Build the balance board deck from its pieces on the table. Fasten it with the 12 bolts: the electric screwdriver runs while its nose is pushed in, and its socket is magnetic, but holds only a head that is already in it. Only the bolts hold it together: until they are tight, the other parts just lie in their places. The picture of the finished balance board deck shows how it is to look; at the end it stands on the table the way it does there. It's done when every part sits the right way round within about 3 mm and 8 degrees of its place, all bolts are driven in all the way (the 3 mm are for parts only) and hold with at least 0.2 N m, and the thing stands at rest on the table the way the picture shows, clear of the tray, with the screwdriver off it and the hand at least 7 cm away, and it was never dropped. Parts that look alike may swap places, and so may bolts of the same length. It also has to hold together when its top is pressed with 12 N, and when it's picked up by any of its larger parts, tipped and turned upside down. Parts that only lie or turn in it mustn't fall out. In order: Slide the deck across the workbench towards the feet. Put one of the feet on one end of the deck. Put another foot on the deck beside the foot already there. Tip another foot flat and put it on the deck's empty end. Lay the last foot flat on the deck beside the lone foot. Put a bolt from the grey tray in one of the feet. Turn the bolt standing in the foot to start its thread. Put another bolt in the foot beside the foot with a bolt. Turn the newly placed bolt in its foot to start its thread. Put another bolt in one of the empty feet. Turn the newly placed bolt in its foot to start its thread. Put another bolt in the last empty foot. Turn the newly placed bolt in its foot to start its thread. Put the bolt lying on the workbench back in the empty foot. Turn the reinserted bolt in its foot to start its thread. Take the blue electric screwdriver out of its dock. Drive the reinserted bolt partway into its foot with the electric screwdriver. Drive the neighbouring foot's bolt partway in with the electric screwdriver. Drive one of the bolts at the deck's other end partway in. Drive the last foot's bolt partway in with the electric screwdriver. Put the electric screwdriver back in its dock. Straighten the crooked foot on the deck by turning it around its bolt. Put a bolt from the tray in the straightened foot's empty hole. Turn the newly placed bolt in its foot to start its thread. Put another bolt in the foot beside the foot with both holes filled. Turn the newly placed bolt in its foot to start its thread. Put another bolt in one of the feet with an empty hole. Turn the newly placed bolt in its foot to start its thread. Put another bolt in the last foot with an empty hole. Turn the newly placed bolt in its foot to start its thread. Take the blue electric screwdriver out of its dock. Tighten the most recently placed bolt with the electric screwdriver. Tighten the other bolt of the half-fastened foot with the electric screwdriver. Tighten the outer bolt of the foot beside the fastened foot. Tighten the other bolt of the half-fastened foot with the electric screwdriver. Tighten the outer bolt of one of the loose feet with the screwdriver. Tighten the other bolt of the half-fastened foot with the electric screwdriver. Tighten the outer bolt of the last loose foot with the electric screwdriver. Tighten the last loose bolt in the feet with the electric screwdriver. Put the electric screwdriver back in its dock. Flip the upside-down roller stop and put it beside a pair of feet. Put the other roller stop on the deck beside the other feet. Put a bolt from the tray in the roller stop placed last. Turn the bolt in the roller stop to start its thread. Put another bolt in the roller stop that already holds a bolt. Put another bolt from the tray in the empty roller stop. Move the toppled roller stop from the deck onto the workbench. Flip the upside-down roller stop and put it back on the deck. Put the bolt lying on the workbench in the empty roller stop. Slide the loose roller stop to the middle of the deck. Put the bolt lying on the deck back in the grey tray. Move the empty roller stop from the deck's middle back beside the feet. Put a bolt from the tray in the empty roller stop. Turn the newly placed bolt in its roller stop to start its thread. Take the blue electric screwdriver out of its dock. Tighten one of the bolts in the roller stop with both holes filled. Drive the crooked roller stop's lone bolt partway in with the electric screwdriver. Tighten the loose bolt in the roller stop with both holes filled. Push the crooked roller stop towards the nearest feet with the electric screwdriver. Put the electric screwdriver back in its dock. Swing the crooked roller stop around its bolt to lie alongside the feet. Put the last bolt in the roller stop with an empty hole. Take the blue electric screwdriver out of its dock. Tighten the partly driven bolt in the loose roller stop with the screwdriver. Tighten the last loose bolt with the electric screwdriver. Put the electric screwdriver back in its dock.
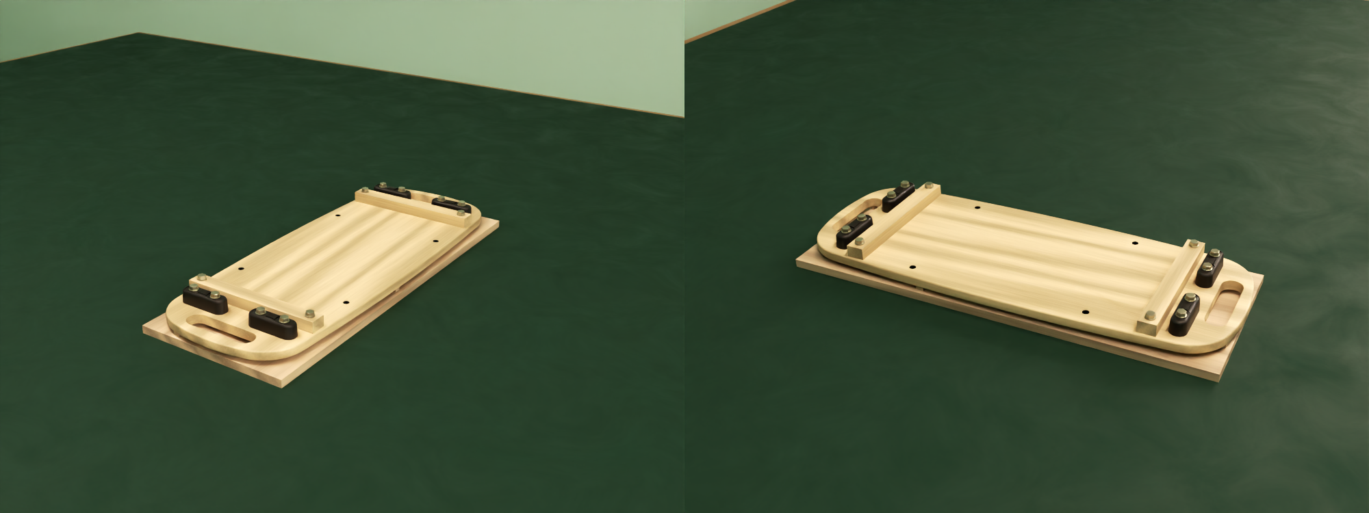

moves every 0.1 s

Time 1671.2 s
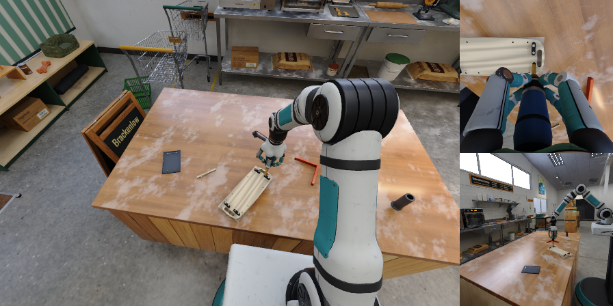C551 R546686388501600503600499493026t500473646i520493646m510514645r487514646l476491646e549551314

Rt501531480
Rt501531480
Rt501531480
Rt501531480
Rt501531480
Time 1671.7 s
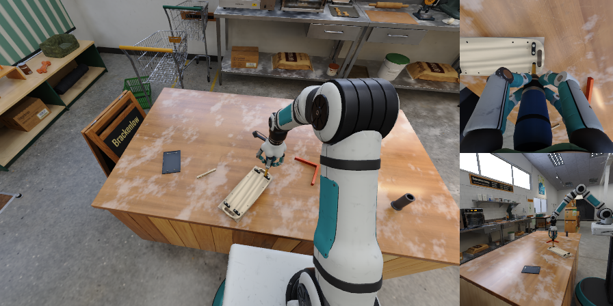C551 R546686388501600503600499493026t500473646i520493646m510514645r487514646l476491646e549551314

Rt501531480
Rt501531480
Rt501531480
Rt501531480
Rt501531480
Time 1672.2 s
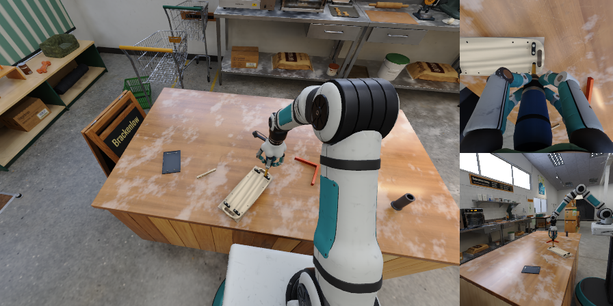C551 R546686388501600503600499493026t500473646i520493646m510514645r487514646l476491646e549551314

Rt501531480
Rt501531480l543512465
Rt501531480
Rt501531480
Rt501531480m479471472
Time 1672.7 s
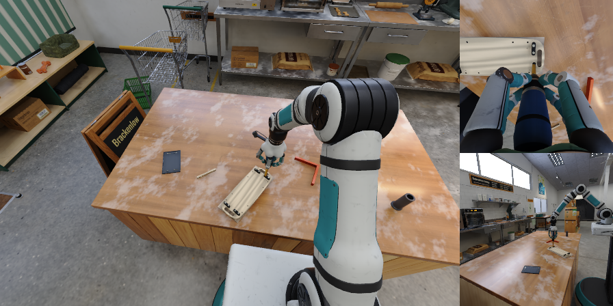C551 R546686388501600503600499493026t500473646i520493646m510514645r487514646l476491646e549551314

R500501497501500499500t501531480
R497499496502500497500t501531480
R492499492504500492500t501531480
R487501489507500487500t501531480l543511465
R483503487509500484500t501531480
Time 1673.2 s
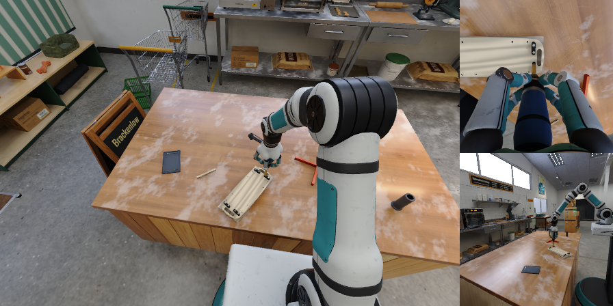C551 R543685386512599509599489493026t500473646i520492646m510514645r487514646l476492646e544548311

R482504487509501484500t501531480m478472472
R482505487509501484500t501531480m476473472l543509465
R483507487509500484500t501531480
R488503490507500488500t501531480m478472472
R494498494504500493500t501531480i462512469l543511465
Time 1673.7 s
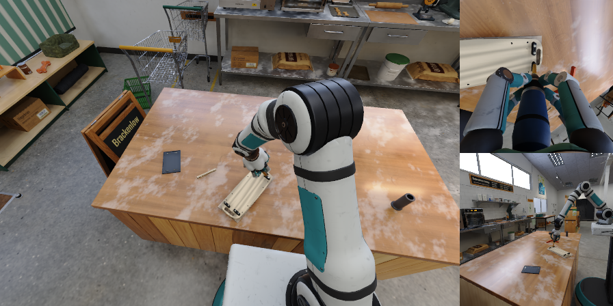C551 R535687381538589525593464489026t500473646i519493646m509514645r487514646l476491646e532548308

R499491497t501531480
R500485498500500499500t501531480r523467467
R500486499t501531480
Rt501531480
Rt501531480
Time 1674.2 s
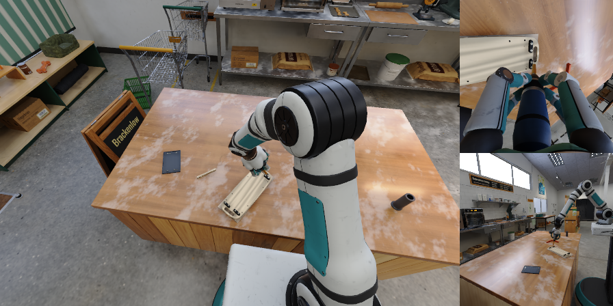C551 R534683380540588526592462488026t500473646i519493646m509514645r487514646l476491646e531546306

Rt501531480m479471472
Rt501531480i462511469
Rt501531480l543512465
Rt501531480
Rt501531480
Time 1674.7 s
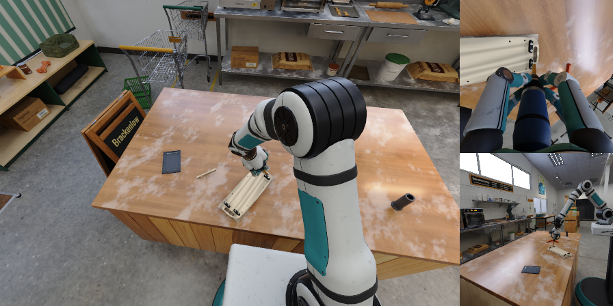C551 R534683380540588526592462488026t500473646i519492646m510514645r487514646l476491646e531547306

Rt501531480
Rt501531480
Rt501531480
Rt501531480l543511465
Rt501531480
Rt501531480
Rt501531480
Rt501531480
Rt501531480
Rt501531480
Rt501531480
Rt501531480
Rt501531480
Rt501531480
Rt501531480
Rt501531480
Rt501531480
Rt501531480
Rt501531480
Rt501531480
Rt501531480
Rt501531480
Rt501531480
Rt501531480
Rt501531480
Rt501531480
Rt501531480
Rt501531480
Rt501531480
Rt501531480
Rt501531480m478472472
Rt501531480
Rt501531480
Rt501531480
Rt501531480
Rt501531480
Rt501531480
Rt501531480
Rt501531480
Rt501531480
Rt501531480
Rt501531480
Rt501531480
Rt501531480
R502497499t501531480i462512470
R516490499499504506500t501531480
R534481500498510512500t501531480
R545476500497513515500t501531480
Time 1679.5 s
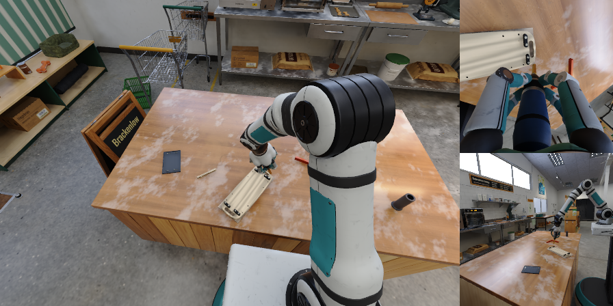C551 R544678380532592520594472480026t500473646i519493646m510514645r487514646l476491646e537543303

R547475499496513516500t501531480
R546476499496513515500t501531480
R546476499495513514500t501531480
R546477499495513513500t501531480l543512465
R547479498495513512500t501531480m478471472
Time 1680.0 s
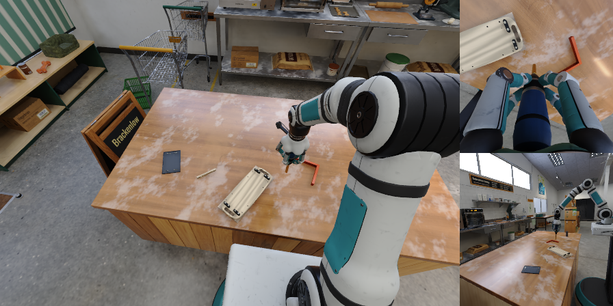C551 R565668380511599508592493461026t500473646i519493646m510514645r487514646l476491646e553539298

R549483494496513509500t501531480
R551488491497512506500t501531480
R553493488498511503500t501531480
R554497487499510500500t501531480
R553499486500510499500t501531480
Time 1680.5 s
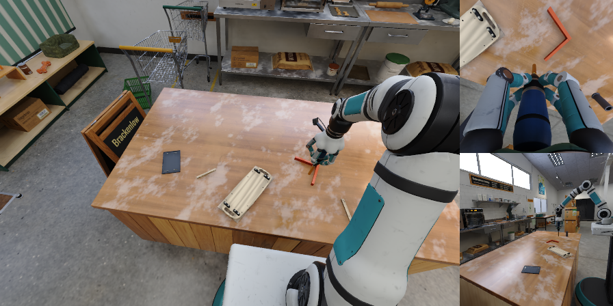C551 R592663375502600502582500442026t500473646i519493646m510514645r487514646l476492646e565539296

R552498485500510499500t501531480
R551497485500510499500t501531480
R551496486500510500500t501531480
R552497486500510500500t501531480
R552498486500510499500t501531480
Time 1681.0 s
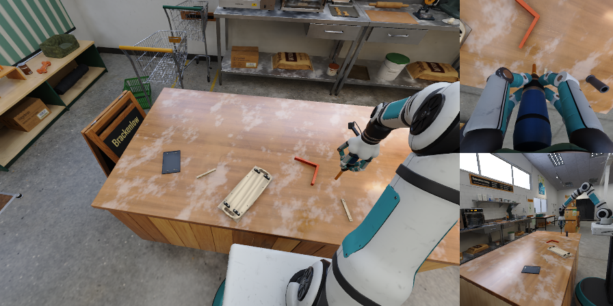C551 R623662367502600501568500427026t500473646i520493646m510514645r487514646l476492646e575542295

R552499486500510499500t501531480
R552498486500510499500t501531480
R553498486500509500500t501531480
R553498487500509500500t501531480
R552498487500510499500t501531480
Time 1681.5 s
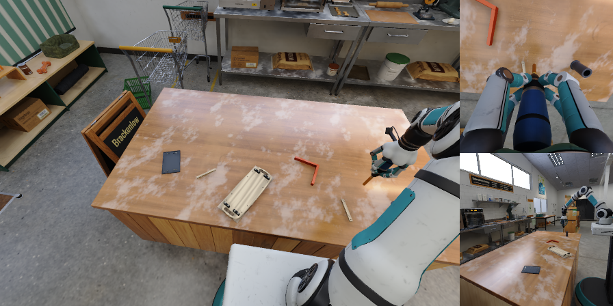C551 R652662361502600501553500416026t500473646i520493646m510514645r487514646l476492646e588548296

R551498486500510499500t501531480
R551498486500510499500t501531480
R551498487500510499500
R549498486500510499500
R548499485500510499500
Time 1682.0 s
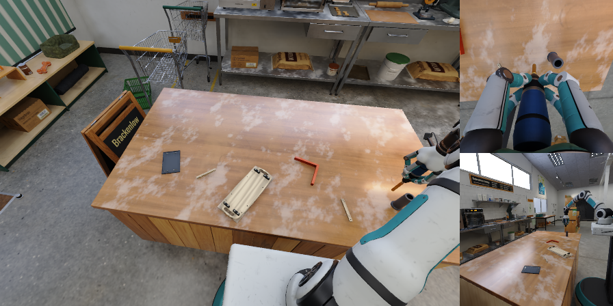C551 R679663353503600500537499407026t500473646i520493646m510514645r487514646l476492646e602558296

R545499486500509499500
R541498489500508499500i462511470
R530497492500506499500
R518497494500504499500
R508497496
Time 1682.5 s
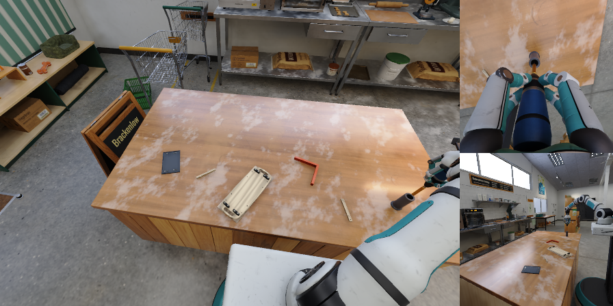C551 R696663349503600499525498403026t500473646i520493646m510514645r487514646l476492646e612569296

hold
hold
hold
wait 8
R499498499
R499503500501500501500
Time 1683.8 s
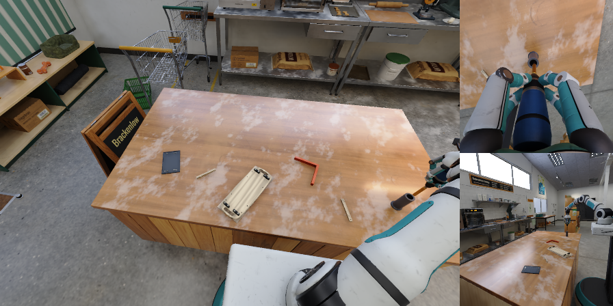C551 R697663349504600499526499403026t500473646i520493646m510514645r487514646l476492646e613570296

R499510500
R499516500
R499518500
R499519500
R500520500
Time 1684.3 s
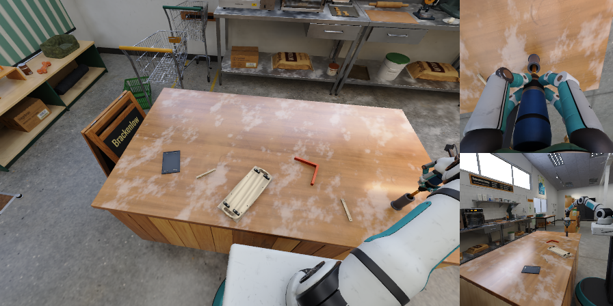C551 R697673349503600500525499403026t500473646i520493646m510514645r487514646l476492646e615574297

R499521499
R498520499
R497519499
R498517499
R499512499
